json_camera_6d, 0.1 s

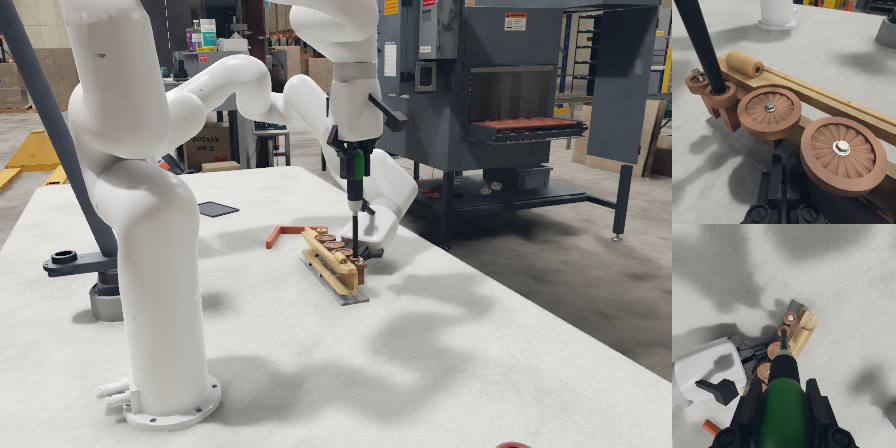R 35 -108 1023, 1 96 28, -69 21 -70, 34. L 29 81 1159, -48 62 -62, -85 -14 51, 3. Camera 1201, -1 -96 -29
{"right": {"position": [0.035, -0.108, 1.023], "rotation": [0.727, 0.183, -0.662, -0.687, 0.212, -0.695], "gripper": 0.034}, "left": {"position": [0.029, 0.081, 1.159], "rotation": [-0.232, -0.768, -0.597, -0.848, -0.141, 0.512], "gripper": 0.003}}

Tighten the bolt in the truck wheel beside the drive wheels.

{"right": {"position": [0.034, -0.103, 1.024], "rotation": [0.727, 0.185, -0.662, -0.687, 0.212, -0.695], "gripper": 0.000}, "left": {"position": [0.028, 0.085, 1.160], "rotation": [-0.235, -0.764, -0.601, -0.848, -0.141, 0.511], "gripper": 0.006}}
